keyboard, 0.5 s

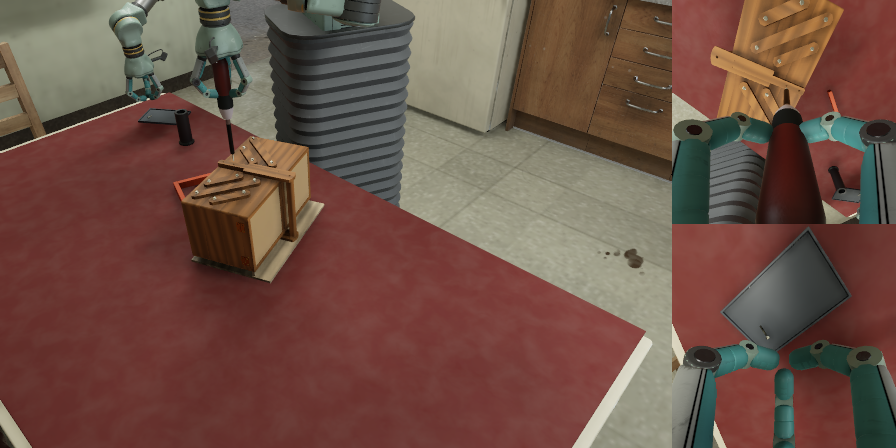R -611 755 1648, 6 100 5, 19 4 -98, 12, tips 0 -14 133, 12 7 133, -12 7 133. L -236 489 1082, 1 100 -3, -85 -1 -52, 25, tips 0 23 132, 18 -9 131, -17 -8 131. Base. Camera 835, 0 61 79, 100 1 0

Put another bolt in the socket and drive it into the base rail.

R> a7 f2 w8 i1 e1 j1 L> x15
